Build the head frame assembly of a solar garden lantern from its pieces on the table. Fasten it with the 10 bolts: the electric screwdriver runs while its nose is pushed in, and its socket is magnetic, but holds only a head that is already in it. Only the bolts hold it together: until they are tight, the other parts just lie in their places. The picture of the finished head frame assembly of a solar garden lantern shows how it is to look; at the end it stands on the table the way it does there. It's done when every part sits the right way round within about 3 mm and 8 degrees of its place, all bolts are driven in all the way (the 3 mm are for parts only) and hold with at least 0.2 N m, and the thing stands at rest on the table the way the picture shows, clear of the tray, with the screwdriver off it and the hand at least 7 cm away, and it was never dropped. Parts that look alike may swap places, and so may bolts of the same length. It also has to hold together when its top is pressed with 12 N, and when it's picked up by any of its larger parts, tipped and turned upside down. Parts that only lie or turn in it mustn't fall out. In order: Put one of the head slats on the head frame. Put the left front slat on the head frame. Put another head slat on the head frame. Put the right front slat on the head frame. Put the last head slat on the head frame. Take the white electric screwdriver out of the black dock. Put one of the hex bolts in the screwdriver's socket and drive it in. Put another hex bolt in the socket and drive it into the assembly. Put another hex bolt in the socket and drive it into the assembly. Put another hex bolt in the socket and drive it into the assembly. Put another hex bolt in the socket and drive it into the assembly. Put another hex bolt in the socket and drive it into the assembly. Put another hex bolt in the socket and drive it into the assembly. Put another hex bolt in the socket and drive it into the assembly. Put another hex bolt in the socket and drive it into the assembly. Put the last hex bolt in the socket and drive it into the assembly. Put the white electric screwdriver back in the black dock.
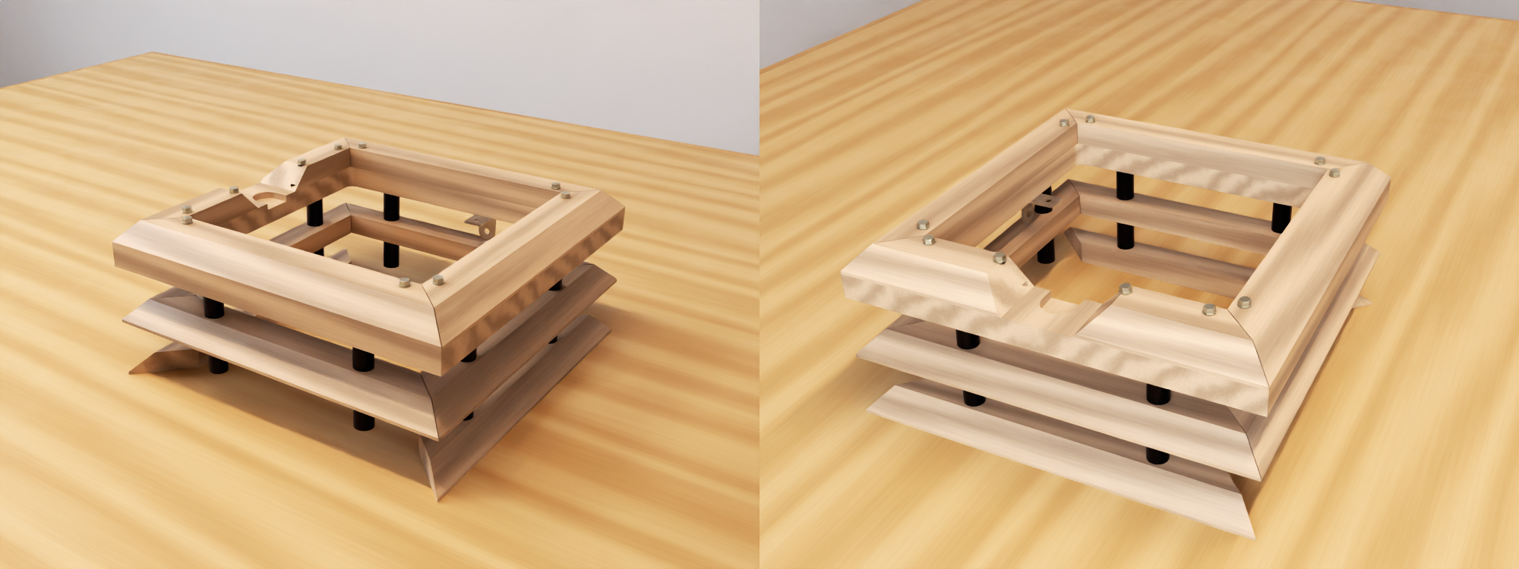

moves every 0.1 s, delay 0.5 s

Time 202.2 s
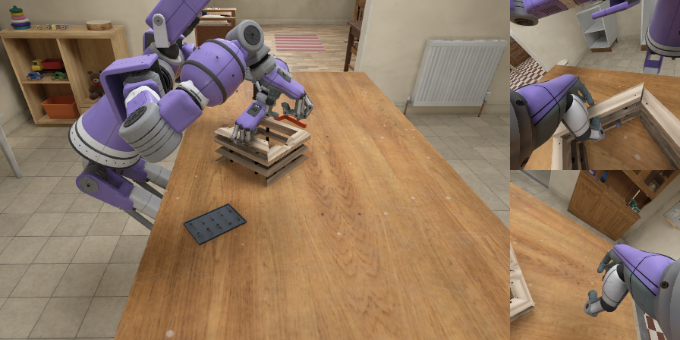C533 R519584446500600500599500483026t516518606i516575607m506544574r490540566e446570403 L490622490487598515566498575017t517475607i517432607m506455563r490457556e500588570

hold
Lt501493498
hold
hold
hold
hold
hold
hold
Lt500493498
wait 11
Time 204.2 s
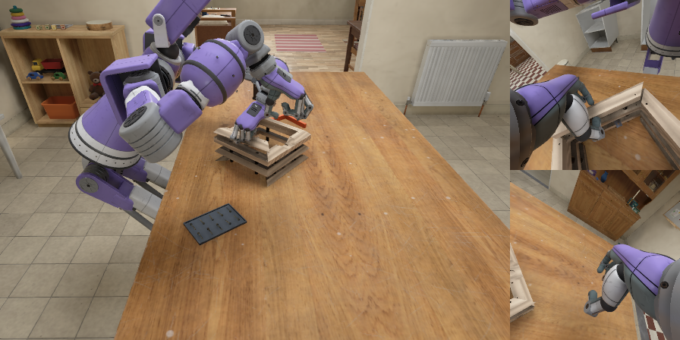C533 R519584446500600500599500483026t516518606i516575607m506544574r490540566e446570403 L490622490487598515566498575017t517475607i517432607m506455563r490457556e500588570

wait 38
L500501499500500501500
L499503499501500501500
L497505498502501502500
L497507498502501503500
L497508498501501503500
L498508499501501502500
L499507500
L500507500
L501505501
L502503502
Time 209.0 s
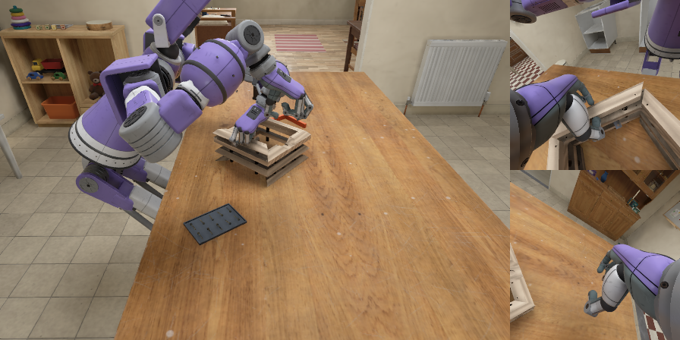C533 R519584446500600500599500483026t516518606i516575607m506544574r490540566e446570403 L489625489483597517567498574017t517475607i517432607m506455563r490457556e499590567

L502502502
L502502502
hold
L500502500
L500502500
